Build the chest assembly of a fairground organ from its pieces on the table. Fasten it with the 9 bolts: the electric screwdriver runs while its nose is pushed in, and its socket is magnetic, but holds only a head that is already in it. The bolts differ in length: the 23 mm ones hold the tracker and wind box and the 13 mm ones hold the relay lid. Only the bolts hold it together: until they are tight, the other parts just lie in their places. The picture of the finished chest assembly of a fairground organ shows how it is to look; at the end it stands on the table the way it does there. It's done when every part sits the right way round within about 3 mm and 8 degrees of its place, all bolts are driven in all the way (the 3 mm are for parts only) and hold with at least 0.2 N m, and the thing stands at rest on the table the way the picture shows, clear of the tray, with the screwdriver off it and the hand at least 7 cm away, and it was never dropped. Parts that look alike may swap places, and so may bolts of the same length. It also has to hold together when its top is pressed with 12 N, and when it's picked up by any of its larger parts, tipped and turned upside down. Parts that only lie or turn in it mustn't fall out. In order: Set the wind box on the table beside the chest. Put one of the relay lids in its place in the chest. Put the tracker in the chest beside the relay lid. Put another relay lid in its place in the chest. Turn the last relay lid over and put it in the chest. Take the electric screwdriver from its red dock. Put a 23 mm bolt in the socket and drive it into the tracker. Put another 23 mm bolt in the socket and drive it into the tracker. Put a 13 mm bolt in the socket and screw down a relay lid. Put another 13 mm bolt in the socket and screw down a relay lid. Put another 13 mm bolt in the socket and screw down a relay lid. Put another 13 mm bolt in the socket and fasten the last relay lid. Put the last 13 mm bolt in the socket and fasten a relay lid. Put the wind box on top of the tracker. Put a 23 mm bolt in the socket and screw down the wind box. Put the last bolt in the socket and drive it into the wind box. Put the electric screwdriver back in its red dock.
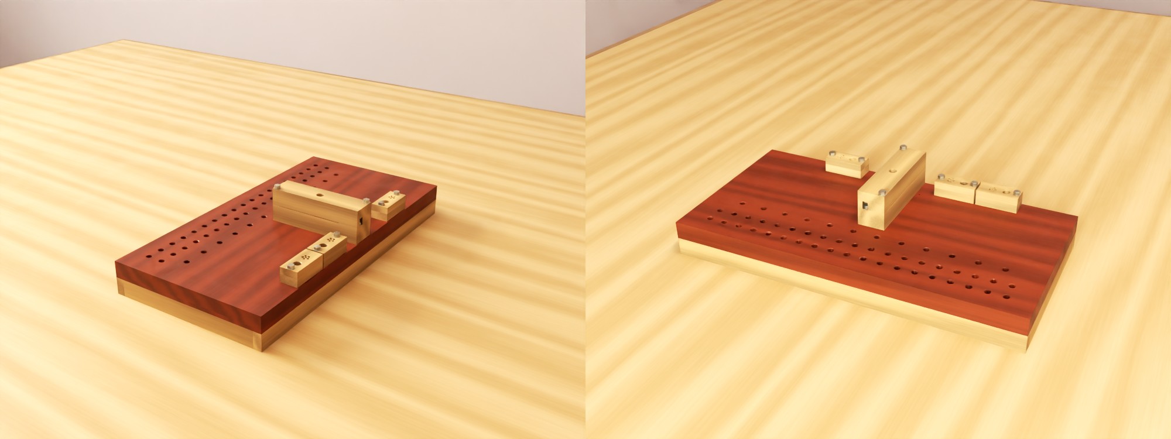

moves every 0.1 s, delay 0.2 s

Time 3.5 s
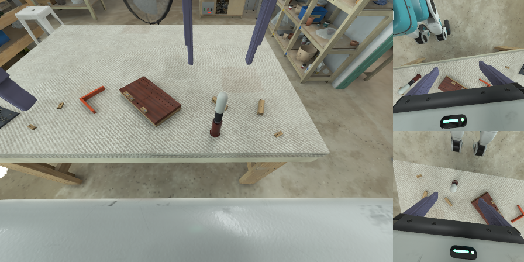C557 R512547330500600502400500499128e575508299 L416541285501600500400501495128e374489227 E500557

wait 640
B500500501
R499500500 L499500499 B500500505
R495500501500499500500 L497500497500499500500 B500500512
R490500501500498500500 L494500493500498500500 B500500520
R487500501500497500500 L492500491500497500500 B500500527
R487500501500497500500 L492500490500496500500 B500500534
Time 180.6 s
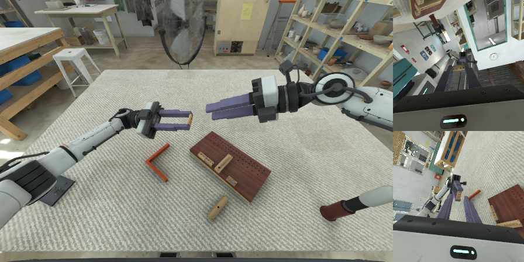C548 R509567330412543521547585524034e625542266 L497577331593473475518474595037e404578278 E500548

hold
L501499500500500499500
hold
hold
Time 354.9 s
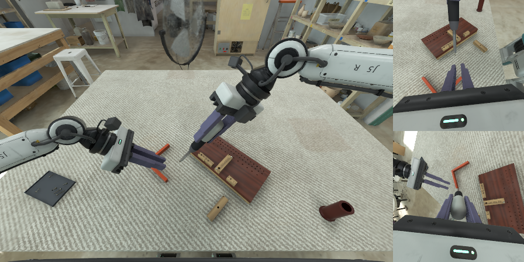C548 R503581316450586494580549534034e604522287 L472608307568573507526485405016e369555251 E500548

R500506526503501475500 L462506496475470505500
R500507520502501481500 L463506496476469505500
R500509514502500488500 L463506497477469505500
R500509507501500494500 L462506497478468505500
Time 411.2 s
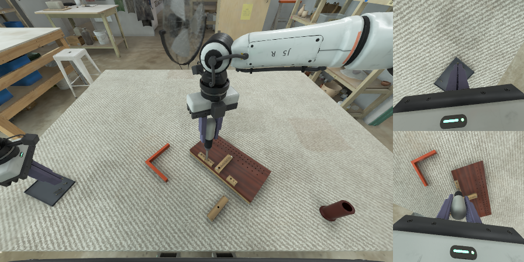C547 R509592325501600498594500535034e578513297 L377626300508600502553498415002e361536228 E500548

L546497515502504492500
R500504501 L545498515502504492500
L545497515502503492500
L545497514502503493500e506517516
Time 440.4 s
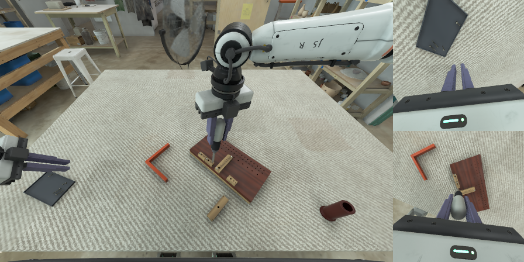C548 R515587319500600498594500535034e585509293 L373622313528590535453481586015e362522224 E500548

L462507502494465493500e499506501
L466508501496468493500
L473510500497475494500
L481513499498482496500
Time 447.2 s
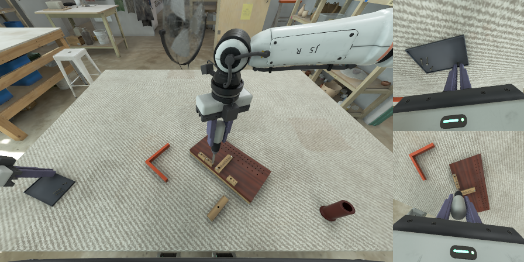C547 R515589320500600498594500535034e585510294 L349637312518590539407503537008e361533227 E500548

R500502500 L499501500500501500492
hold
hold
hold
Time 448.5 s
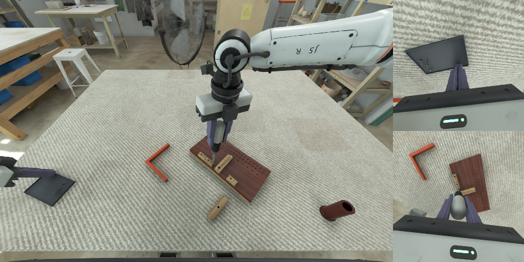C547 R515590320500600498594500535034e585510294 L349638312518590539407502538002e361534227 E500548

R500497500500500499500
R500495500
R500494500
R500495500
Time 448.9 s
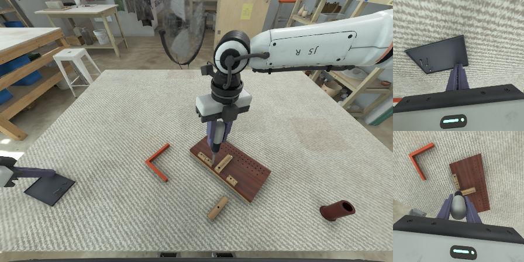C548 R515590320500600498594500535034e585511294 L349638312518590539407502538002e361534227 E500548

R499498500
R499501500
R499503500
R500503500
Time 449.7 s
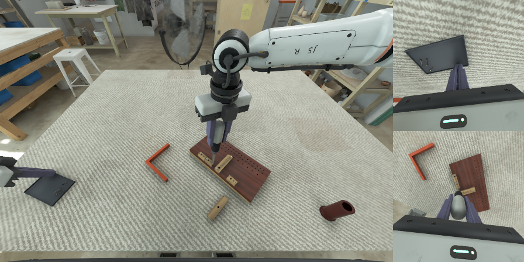C547 R515590320501600498594500535034e584510294 L349638312518590539407502538002e361534227 E500548

R500502500
hold
R500501500
R500499501
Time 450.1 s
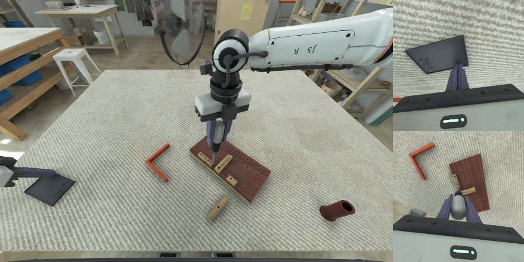C547 R515590320501600498594500535034e584511294 L349638312518590539407502538002e361534227 E500548

R500497501
R499496500
R499497500
R500501500
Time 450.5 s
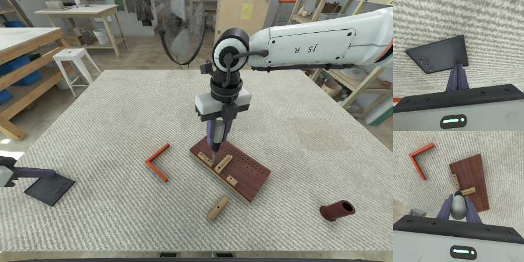C548 R515589320501600498594500535034e584510294 L349638311518590539407502538002e361534227 E500548

R500503500
R500503500e500498500
R500503500
hold
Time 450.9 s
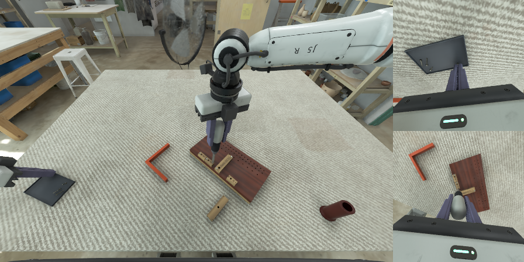C548 R515590320501600498594500535034e584511294 L349638312518590539407502538002e361534227 E500548

hold
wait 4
R500501500
R500499500
R500497500
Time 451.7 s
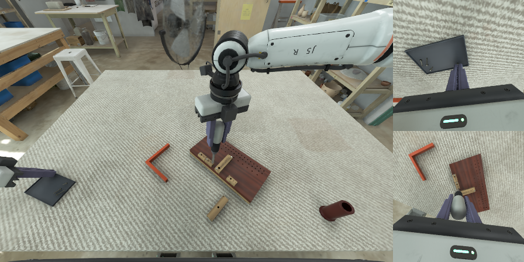C547 R515590320501600498594500535034e584510294 L349638312518590539407502538002e361534227 E500548

R500495500
R499494500
R499496500
hold
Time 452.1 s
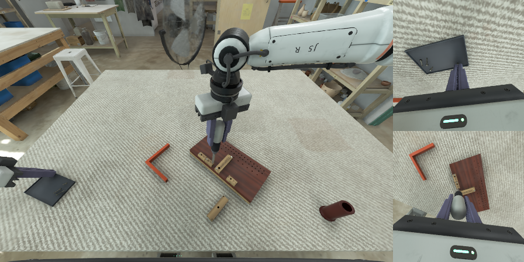C548 R515589320501600498594500535034e584510294 L349638311518590539407502538002e361534227 E500548

hold
hold
hold
hold
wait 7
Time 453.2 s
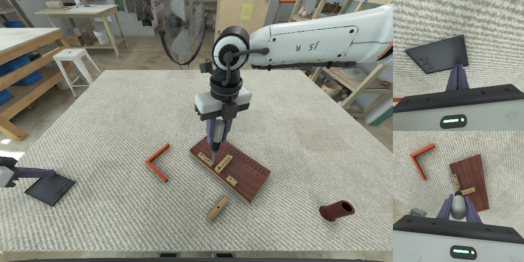C548 R514588320501600498594500535034e584509294 L349638312518590539407502538002e361534227 E500548

hold
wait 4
R499500500
R499502499
R500503499
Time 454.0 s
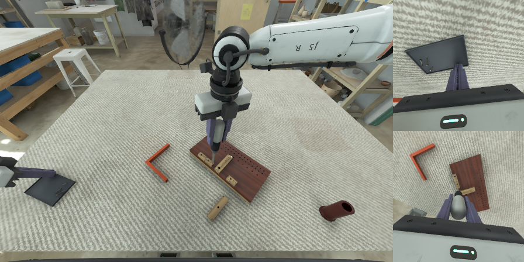C548 R514589320501600498594500535034e584510294 L349638312518590539407502538002e361534227 E500548

R500503500
R500502500
R500502500
hold
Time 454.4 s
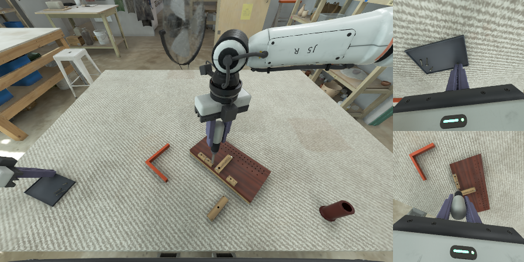C548 R514590319501600498594500535034e584510294 L349638312518590539407502538002e361534227 E500548

R500500500
hold
hold
hold
hold
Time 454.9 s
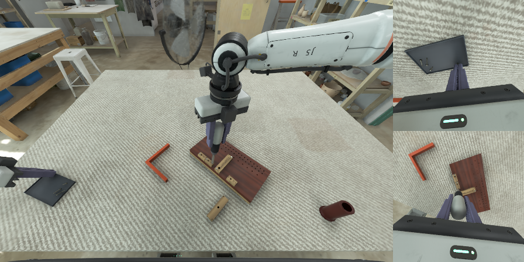C548 R514591319501600498594500535034e584510294 L349638312518590539407502538002e361534227 E500548

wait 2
L500500500
L500498500
L499495500
L498493498
L497494495
L496498490
L495501489
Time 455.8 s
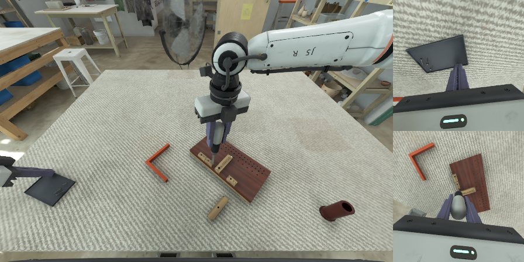C548 R514591319501600498594500535034e584511294 L349636311518590539407502538002e361532226 E500548

L497503493
L499505496
L500506498
L500505499
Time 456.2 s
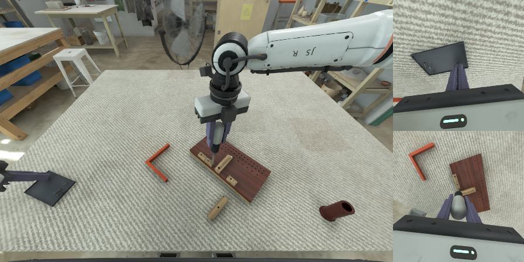C548 R514591319501600498594500535034e584511294 L347636307518590539407502538002e361529226 E500548

hold
L500501500500500500514
L500501500500500500507
hold
hold
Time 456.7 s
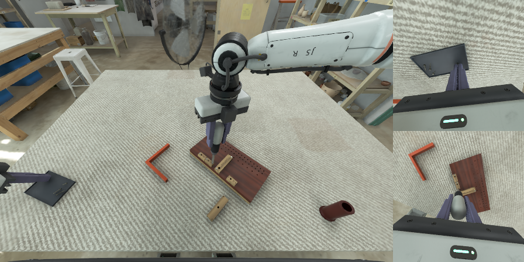C548 R514591319501600498594500535034e584511294 L347638307518590539407502538002e361530226 E500548

L501501500498500501500
L501502500493500503500
L502503500488500505500
L502503501483500507500
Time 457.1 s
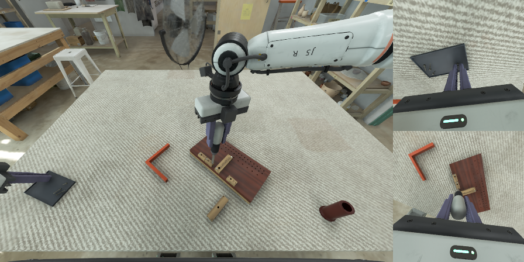C548 R514591319501600498594500535034e584511294 L347638307517591538407502538007e361530226 E500548

L500503501481500509500
L498503501482499509500
L499502501485499507500
L500503501491500504500
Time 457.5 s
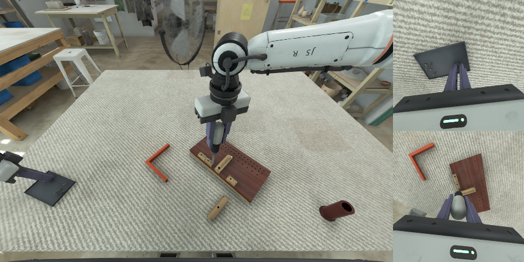C548 R514591319501600498594500535034e584511294 L347639306508599515407501538007e362543229 E500548

L500503500
hold
L500503500500500500493
hold
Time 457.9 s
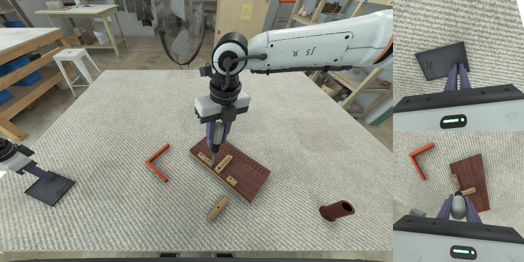C548 R514591319501600498594500535034e584510294 L347639306501600500407501537007e364553236 E500548

hold
hold
hold
hold
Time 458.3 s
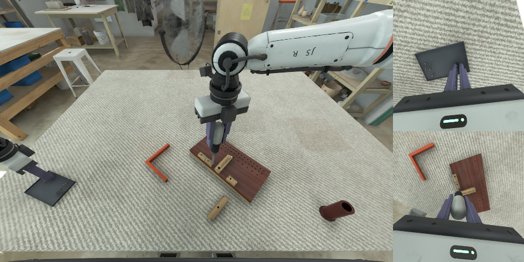C547 R514591319501600498594500535034e584511294 L347639306501600500407501537002e364553236 E500548

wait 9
L500502500
R500501500 L499499500
R500503500 L499495500
R500504499 L500486500
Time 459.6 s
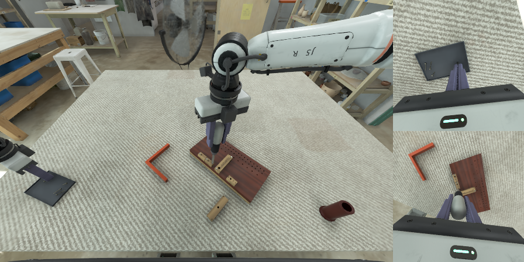C547 R514591319501600498594500535034e584511294 L347639306501600500407501537002e364553236 E500548

R500504499 L501480501500501500500
R500505499 L506479501500504499500
L514482502501509498500
R500504500 L527486504502518496500
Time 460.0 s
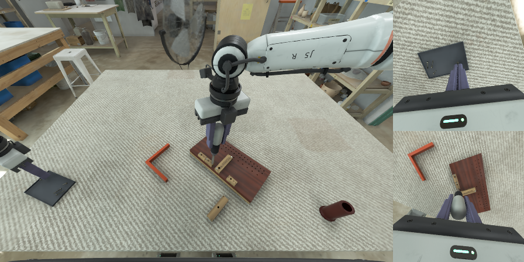C547 R514592320501600499594500535034e584511294 L347634306500600500407500537002e364551235 E500548

L539492507502527494500
L547497507503532493500
L550498508504533493500
L550497508505534493500
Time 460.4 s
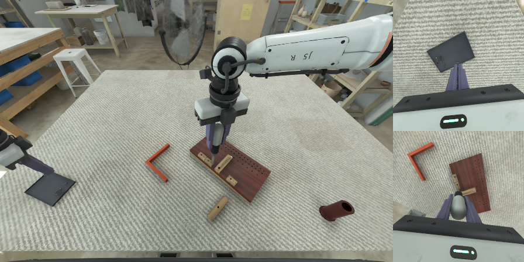C547 R514592320501600499594500535034e584511295 L358628309506600502420504560002e363548234 E500548

L550497508506534494500
L550497508507533494500
L551496508507533494500
L550496507508533494500
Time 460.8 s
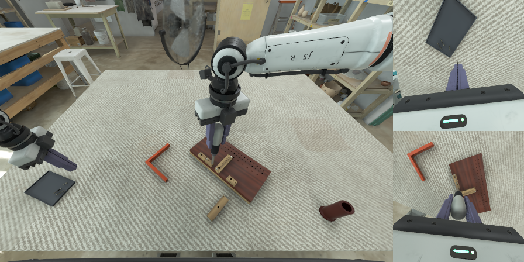C547 R514593320501600499594500535034e584511295 L380627313516599503461503592002e364551236 E500548

L549496507509533494500
L549496508510533494500
L549497508511533495500
L549497508512532495500
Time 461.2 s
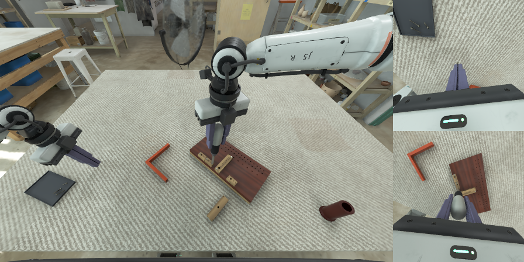C547 R514593320501600499594500535034e584511295 L402625317526596504511492599002e366557240 E500548

L549498507513532495500
L549497508514531495500
L549497508515531495500
L549496508516531496500
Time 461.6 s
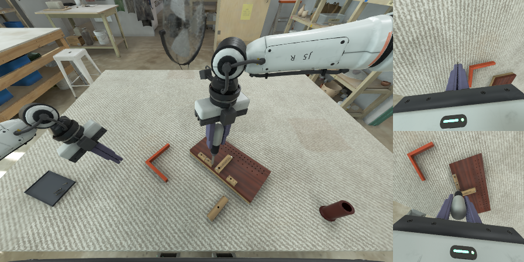C547 R514593320501600499594500535034e584511295 L425623321536593506556474579002e371565246 E500548

L549495509516530496500
L550494509516530496500
L549494508517530496500
L548495508519529496500
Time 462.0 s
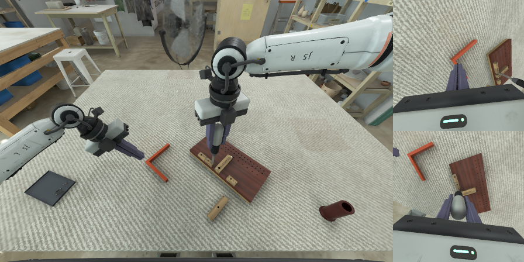C547 R514593320501600499594500535034e584511295 L448621325545589508582456537002e378572254 E500548

L547496509520528496500
L548496509520528496500
L550496510520528496500
L550496509521527497500
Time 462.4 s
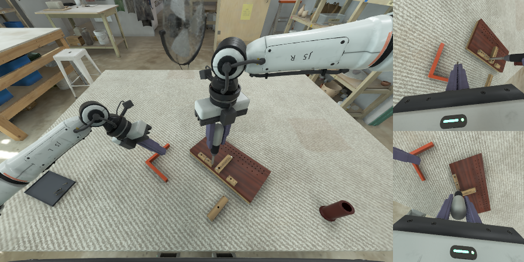C547 R514593320501600499594500535034e584511295 L470618329553584510584448485002e386577262 E500548

L550496508522526497500
L550496508523526496500
L549496508524526496500
L547496507525525497500
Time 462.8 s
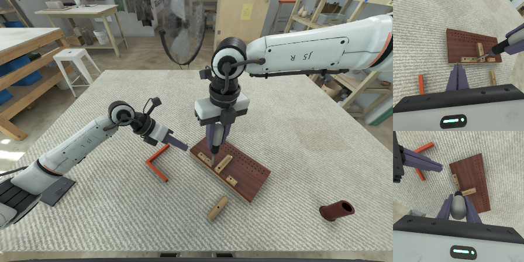C547 R514593320501600499594500535034e584511295 L493616332562578512565458437002e398581271 E500548

L545497507524523497500
L537503506520518497500
L527509503514513498500
L514516502508507499500
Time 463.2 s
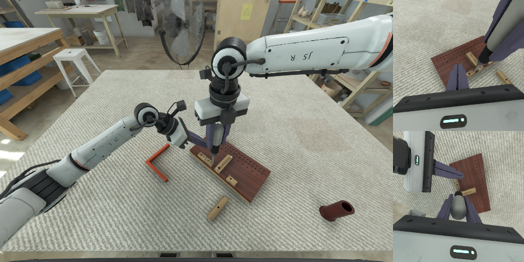C547 R514593320501600499594500535034e584511295 L514614334570570513533485407002e409583277 E500548

L504521501
L499520500
L499516500
L499511500
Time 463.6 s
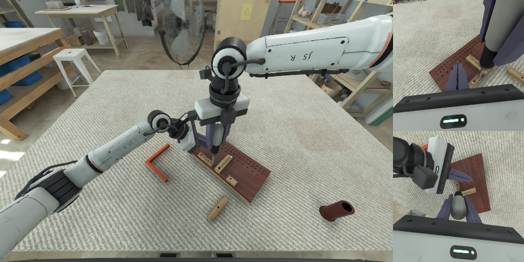C547 R514593320501600499594500535034e584511295 L522620335573567514521498402002e414586277 E500548

L500507500
L499505500
L500505500
L500505500
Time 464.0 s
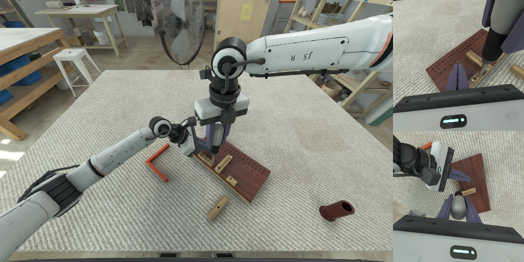C547 R514593320501600499594500535034e584511295 L521626335573567514521498402002e414587276 E500548

L500505500
L500504500
L500504500
hold
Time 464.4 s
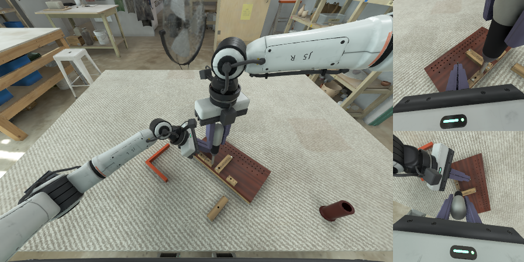C547 R514593320501600499594500535034e584511295 L521627335573567514521498402002e415588275 E500548

hold
hold
hold
hold
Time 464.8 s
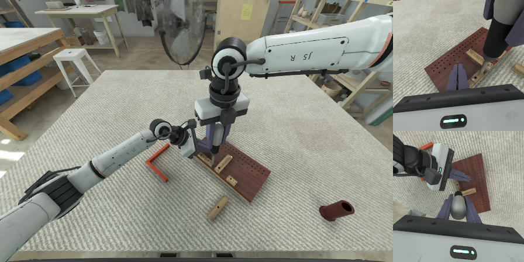C547 R514593320501600499594500535034e584511295 L522627335573567514521498402002e415588275 E500548

hold
hold
hold
hold
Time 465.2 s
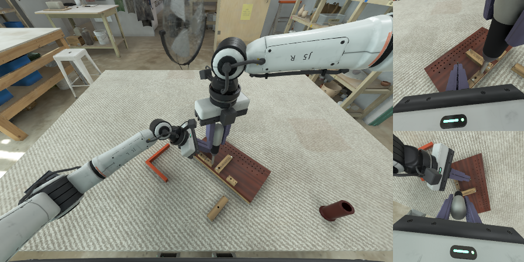C547 R514593320501600499594500535034e584511295 L522627335573567514521498402002e415588275 E500548

hold
R500504500
R500505500
hold
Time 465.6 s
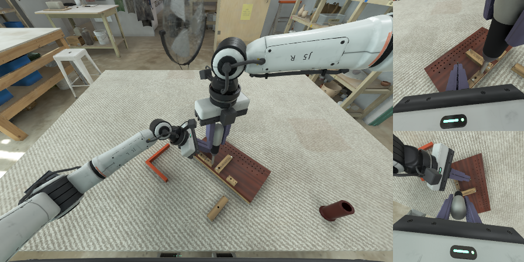C547 R514593320501600499594500535034e584511295 L522627335573567514521498402002e415588275 E500548

hold
hold
hold
hold
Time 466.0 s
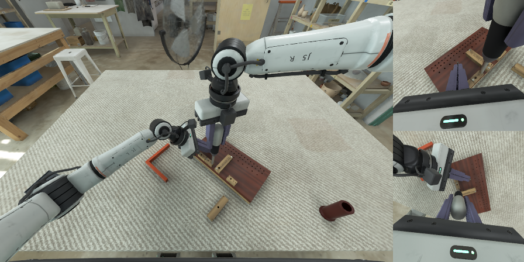C547 R514593320501600499594500535034e584512295 L522627335573567514521498402002e415588275 E500548

hold
hold
hold
hold
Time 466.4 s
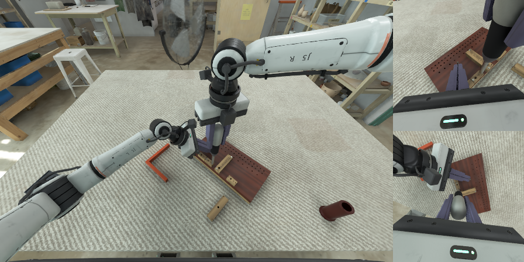C547 R514593320501600499594500535034e584512295 L522627335573567514521498402002e415588275 E500548

R500504500
hold
hold
hold
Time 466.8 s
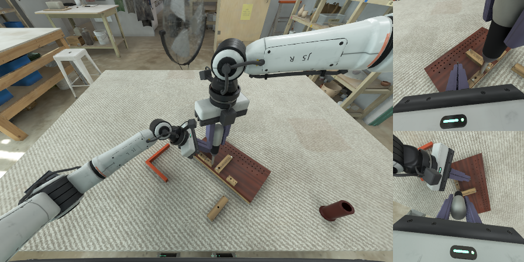C547 R514593320501600499594500535034e584512295 L522627335573567514521498402002e415588275 E500548

hold
R500504500
hold
hold
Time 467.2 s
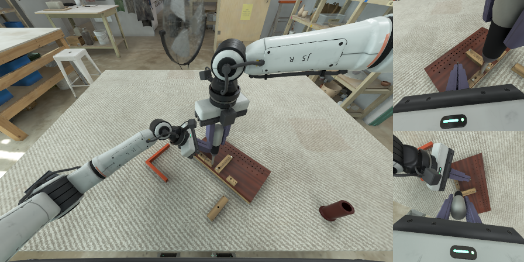C547 R514593320501600499594500535034e584512295 L522627335573567514521498402002e415588275 E500548

hold
hold
hold
R500504500
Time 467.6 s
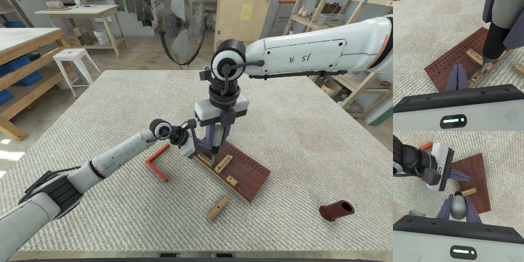C547 R514593320501600499594500535034e584512295 L522627335573567514521498402002e415588275 E500548

hold
hold
hold
R500504500
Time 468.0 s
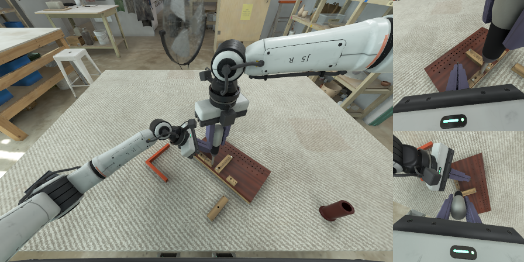C547 R514594320501600499594500535034e584512295 L522627335573567514521498402002e415588275 E500548

hold
hold
hold
hold
